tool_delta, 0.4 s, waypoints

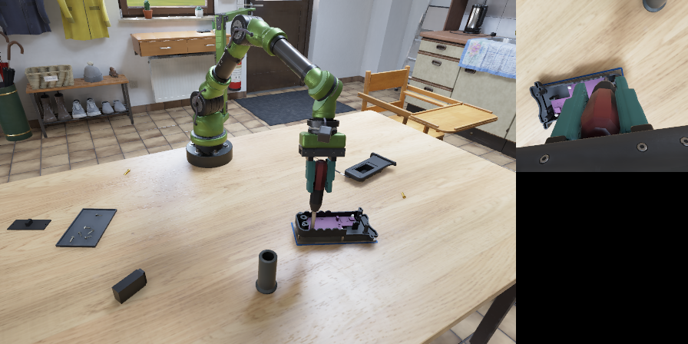R 153 410 624, 1 96 -29, -100 0 -3, 32. Camera 584, 2 52 86, 100 -3 0

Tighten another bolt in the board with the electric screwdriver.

R498501506500500500468
